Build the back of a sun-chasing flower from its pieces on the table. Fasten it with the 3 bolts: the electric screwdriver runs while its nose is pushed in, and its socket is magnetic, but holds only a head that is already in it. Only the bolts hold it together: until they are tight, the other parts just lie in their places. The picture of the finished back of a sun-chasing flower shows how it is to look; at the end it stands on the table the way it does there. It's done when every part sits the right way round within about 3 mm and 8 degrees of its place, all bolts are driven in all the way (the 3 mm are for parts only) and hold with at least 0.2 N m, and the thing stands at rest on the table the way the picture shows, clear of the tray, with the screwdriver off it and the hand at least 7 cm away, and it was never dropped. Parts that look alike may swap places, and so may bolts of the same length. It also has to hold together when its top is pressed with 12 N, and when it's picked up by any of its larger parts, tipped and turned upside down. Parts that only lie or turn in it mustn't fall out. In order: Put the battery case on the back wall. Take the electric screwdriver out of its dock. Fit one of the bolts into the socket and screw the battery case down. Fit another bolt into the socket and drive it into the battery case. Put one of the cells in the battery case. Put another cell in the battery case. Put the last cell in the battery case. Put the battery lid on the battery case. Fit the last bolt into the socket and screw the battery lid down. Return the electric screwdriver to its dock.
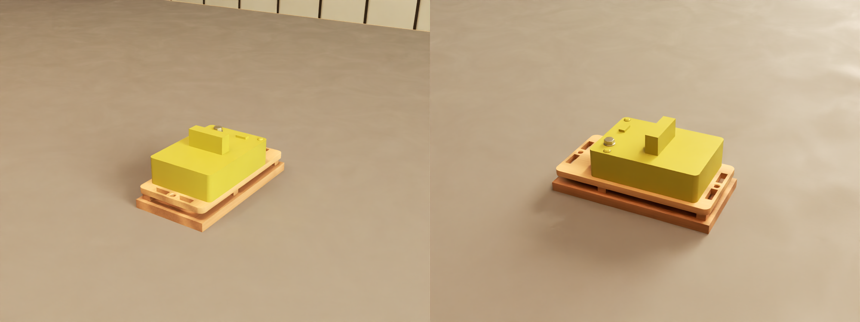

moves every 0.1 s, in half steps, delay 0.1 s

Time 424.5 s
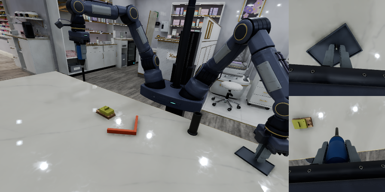C525 R415539440500600500417500556037e472479495 L619604348499600500487500401016e601491401

hold
L507496502
L501498502
hold
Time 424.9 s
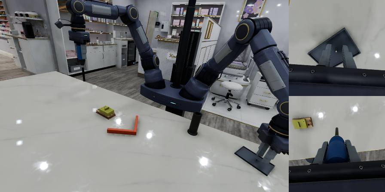C525 R415539440500600500417500556037e472479495 L621603347499600500487500401024e602491402

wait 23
L501498502500500500495
L501502502500496500500
L501506502499490498495
L501510504499490498500
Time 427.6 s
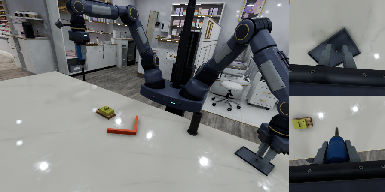C525 R415539440500600500417500556037e472479495 L621603347500600500489500401019e602491402

L501510504498492501495
L501510504
L501510502500498500495
L501510502
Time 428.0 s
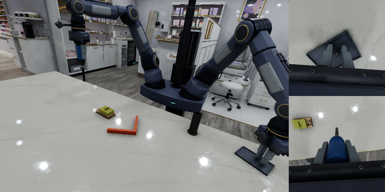C525 R415539440500600500417500556037e472479495 L622605348500600499494499400019e602491401

L503510501500500500500
L501498502500500500495
hold
hold
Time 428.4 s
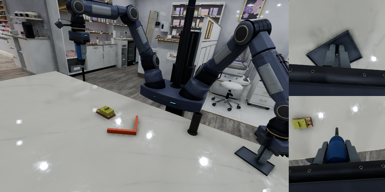C525 R415539441500600500417500556037e472479495 L621606348500600500495500400008e601492400

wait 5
L501498502500500500497
hold
hold
L502500499498500501504
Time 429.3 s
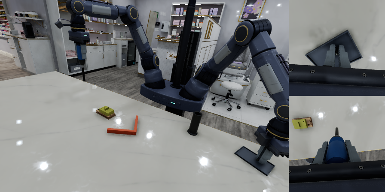C525 R415539440500600500417500556037e472479495 L621606348500600500495500400008e601492400

L502500499498500501504
hold
hold
hold
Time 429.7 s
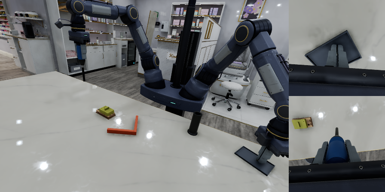C525 R415539440500600500417500556037e472479495 L622606348500600499495499400002e601492400

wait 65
L501496502
L499482503
L495462504501500502500
L479438505503502503500
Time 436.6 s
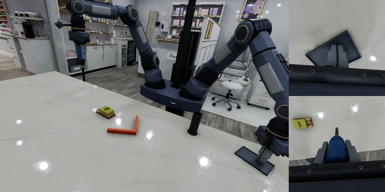C525 R415539440500600500417500556037e472479495 L622605348500600499494499400002e601491401

L458428506505504507500
L427446511508508510500
L403472513510510516500
L390492513510512518500
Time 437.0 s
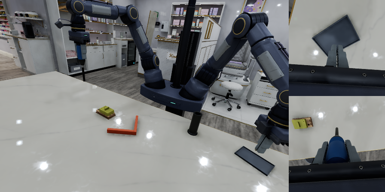C525 R415539441500600500417500556037e472479495 L613593349495600502492502400002e600486407

L386498513511510519500
L384498515511510519500
L389496516511510519500
L390498518509512520500
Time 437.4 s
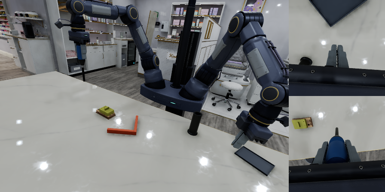C525 R415539440500600500417500556037e472479494 L590592351484598511483508402002e596486407

L390498519509512520500
L393498523509510520500
L390498526507510521500
L390500530507510521500
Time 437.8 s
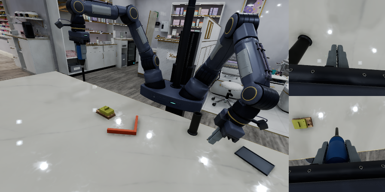C525 R415539440500600500417500556037e472479495 L567592355472594519474512404002e592488405

L391500534507510521500
L394498537508510523500
L396498541508510523500
L397498545508510523500
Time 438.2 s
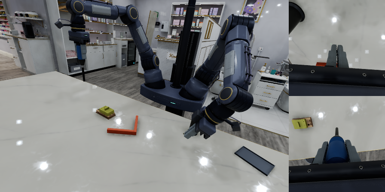C525 R415539440500600500417500556037e472479495 L545592361461588527466513407002e587490403

R504498499 L398498548507508521500
R521502486496500495500 L401498550505508521500
R541508473492500490500 L402498552505508521500
R561514455488500485500 L402498552505508521500
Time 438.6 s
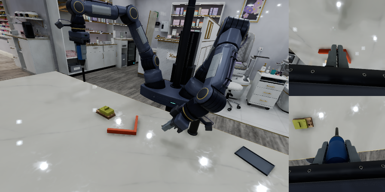C525 R416540439501600499417501556037e472479494 L523592371450580534458512410002e583493402

R578518443487500481500 L400498552506508523500
R586522436486500477500 L403498549506508523500
R589522435484500478500 L403498549506508523500
R591522434483500476500 L399498550504506522500
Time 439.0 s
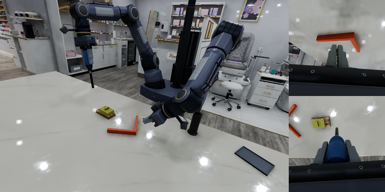C525 R430544428513599491418516556037e473479494 L503592381441570541451509413002e577497399

R590520437483500476500 L403498549504506522500
R588522437483500476500 L410502551504506522500
R581522440486500479500 L422508544505504520500
R563526455491500486500 L441510538503504516500
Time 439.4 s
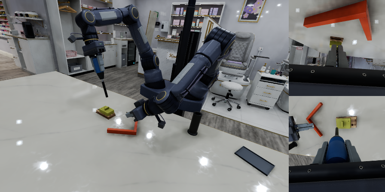C525 R448550415529593480423536552037e473479492 L483592391433559546445503416002e570504396

R543532470493500492500 L459512529502502512500e476528492
R523530486 L482506515500500506500
R516528492
R509516497
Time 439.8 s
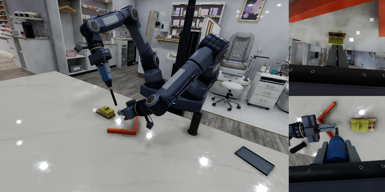C525 R458556408536590475426544550037e472480489 L473594397429552548444500417002e565509395

hold
hold
hold
hold
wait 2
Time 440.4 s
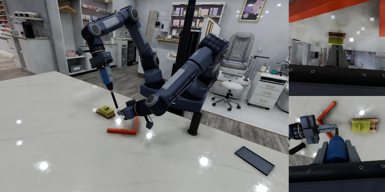C525 R459559407536590475425544550037e472481488 L473594397429552548444500417002e565509395

hold
hold
hold
R503496501
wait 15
R503498501
R506500498
R508502497
R508504497
R504506499
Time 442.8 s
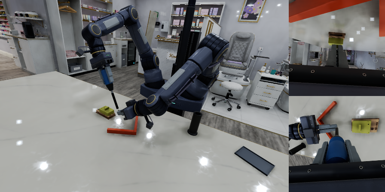C525 R460559406536590475425544550037e472481487 L473594397429552548444500417002e565509395

R504504499
R504502501
R504502501
R504502501
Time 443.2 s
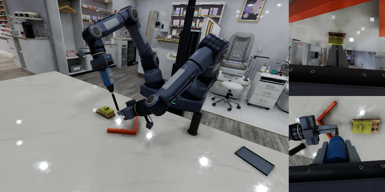C525 R460561406536590475425544550037e472481487 L473594397429552548444500417002e565509395

R504504499
R506506498
hold
R506506500
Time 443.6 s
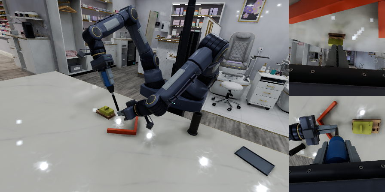C525 R460561406536590475425544550037e472481486 L473595397430553548444500417002e565509395

R506506500
R508508497
R508508497
R508508497
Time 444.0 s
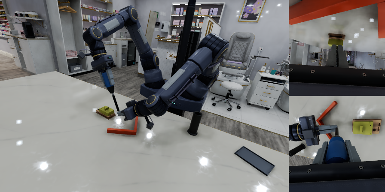C525 R461562405536590475425544550037e472481486 L473595397430553548444500417002e565509395

R506508500
R508510499
R508510497
R501496502 L503496501500500500500
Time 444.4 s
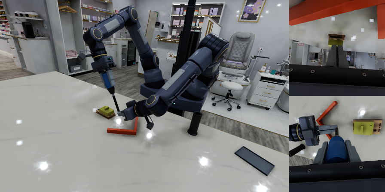C525 R461563405536590475425544550037e472481486 L474595397430553547444500417002e565509395

hold
hold
hold
hold
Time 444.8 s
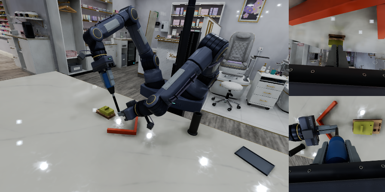C525 R461563405536590475425544550037e472481486 L474595397430554547444501417002e565509395

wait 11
R501500502
R501498502
L501498502501500502514
R501496502 L501498502501500502506
hold
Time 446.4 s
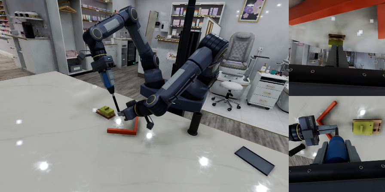C525 R461563405536590475425544550037e472481486 L474595397430553548444500417002e565509395

hold
R501496502
R496484506
R491472510
R489464510
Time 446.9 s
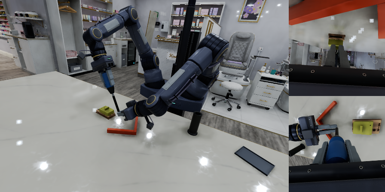C525 R461562406536590475425544550037e472481486 L474595397430553548444500417006e565509395

R491466510 L503500501500500500534
R494476506
hold
hold
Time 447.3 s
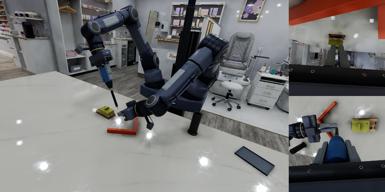C525 R458556407536590475425544550037e472480489 L474595397430553548444501417006e565509395

hold
hold
hold
hold
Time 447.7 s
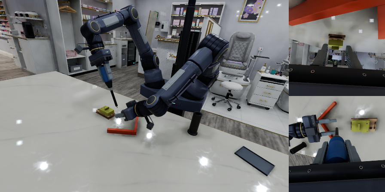C525 R458556407536590475425544550037e472480489 L474595397430553548444501417040e565509395

hold
hold
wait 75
R499494503501500504500 L501498502500500500534
R491490505505500509500
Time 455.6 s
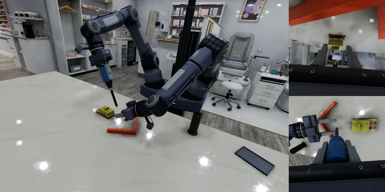C525 R458556407536590475425544550037e472480489 L474595397430553548444501417040e565509395

R482484509513500519500
R473482514520500527500 L502498499
R467484516525500534500 L495498504497500499500
R465488516526502538500 L482500515497500497500
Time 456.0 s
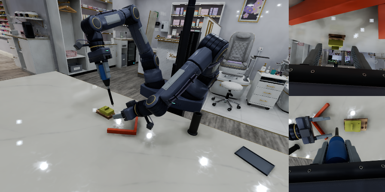C525 R454554409525595483421530554037e475479487 L474595397430553548444501417073e565509395

R467500516523502534500 L460504531494500494500
R479520512515500524500 L441508544492502490500
R487534507509500514500 L429508552492502488500
R495538504 L426512554491502486500
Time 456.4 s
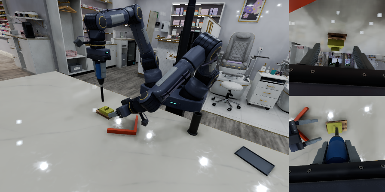C525 R448555411502600498418503557037e479479482 L466596402433558546444500417074e558509399

R499530503 L437516545492500490500
L459522529494500496500
L479524518
L489524510
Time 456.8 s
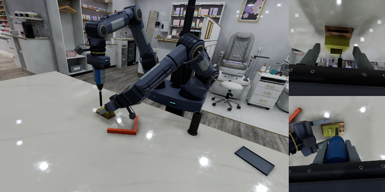C525 R447561412500600500418500557037e479480480 L453600411437564544443500418074e546511407

R504496501 L493518509500498500495
hold
L501500502500500500495
L502498499500500500495
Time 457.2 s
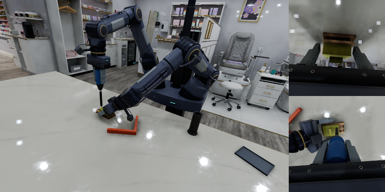C525 R447561412500600500418500557037e479480480 L451604412437565543443500418069e544514407

hold
L503498501
hold
L503498501500500500504
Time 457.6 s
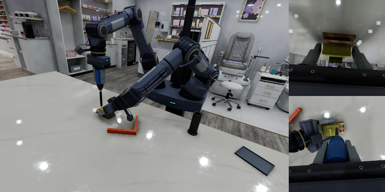C525 R447561412500600500418500557037e479480481 L451604412437565543443500418068e544514407

hold
hold
hold
hold
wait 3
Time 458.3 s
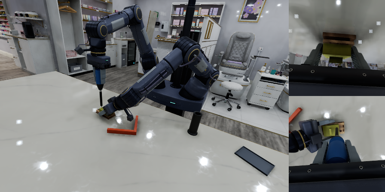C525 R447561412500600500418500557037e479480480 L451604412437565543443500418062e544514407

L503498501498500501497
L503498501498500501496
L503496501501500502509
hold
L502498499500500500497
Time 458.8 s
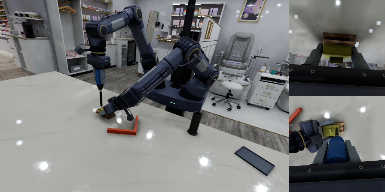C525 R447561412500600500418500557037e479480480 L451604412437565543443500418058e544514407

hold
hold
L503498501500500500509
L503498501500500500509
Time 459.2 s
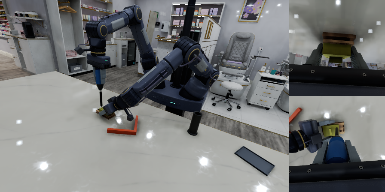C525 R447561412500600500418500557037e479480481 L451604412437565543443500418060e544514407

L503498501500500500497
hold
L503498501500500500497
hold
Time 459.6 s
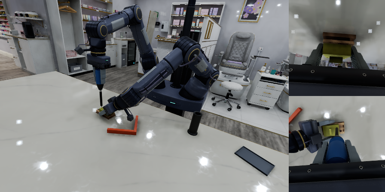C525 R447561412500600500418500557037e479480480 L451604412437565543443500418059e544514407

L501498502501500502497
hold
hold
L503498501500500500496
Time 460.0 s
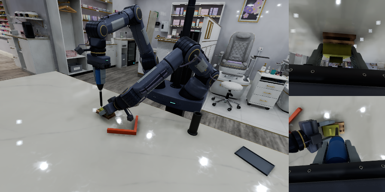C525 R447561412500600500418500557037e479480481 L451604412437565543443500418056e544514407

L503498501500500500509
L503498501500500500497
hold
hold
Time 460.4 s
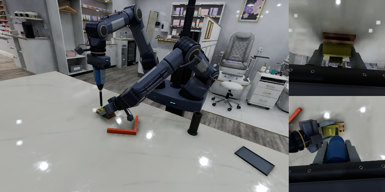C525 R447561412500600500418500557037e479480481 L451604412437565543443500417052e544514407

L503498501500500500497
L502498499500500500497
hold
hold
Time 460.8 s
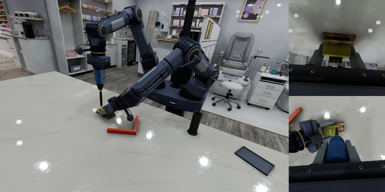C525 R447561412500600500418500557037e479480481 L451604412437565543443500418051e544514407

L503498501498500501509
L503496501498500501509
hold
hold
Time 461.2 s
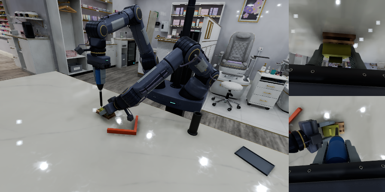C525 R447561412500600500418500557037e479480481 L451604412437565543444499417051e544514407

hold
hold
hold
hold
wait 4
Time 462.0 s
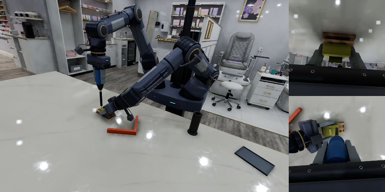C525 R447561412500600500418500557037e479480481 L451604412437565543443499418052e544514407

L503498501500500500490
hold
hold
hold
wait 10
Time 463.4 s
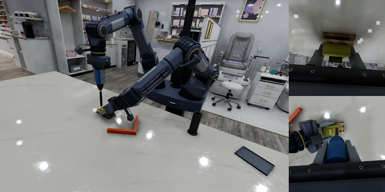C525 R447561412500600500418500557037e479480481 L451604412437565543443500418051e544514407

hold
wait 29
R503500501
R503502503
R503504503
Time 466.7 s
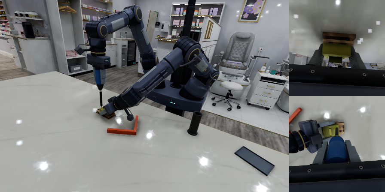C525 R447561412500600500418500557037e479480480 L451604412437565543443500418051e544514407

R503504501
R502504499
R502504499
R503504501
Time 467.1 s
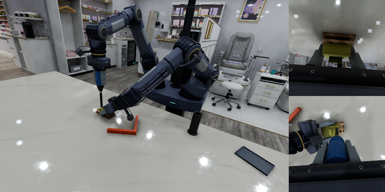C525 R447563412500600500418500557037e478480480 L451604412437565543443500418051e544514407

R501504502
R501504504
R503504503
R503504501
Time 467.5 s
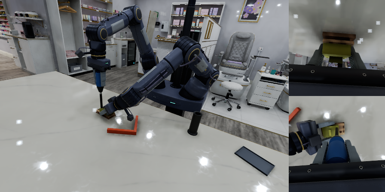C525 R447564412500600500418500557037e478481480 L451604412437565543444500417051e544514407

R503496501
hold
hold
hold
